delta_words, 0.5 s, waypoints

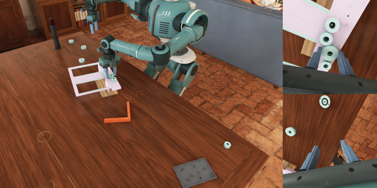R -328 630 1485, 0 100 0, 25 0 97, 55. L -164 708 1031, 0 100 1, 82 0 57, 40. Base. Camera 1554, 1 64 77, 100 -2 0

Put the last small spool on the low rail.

R right 0 L up 2 open 15 B500500500
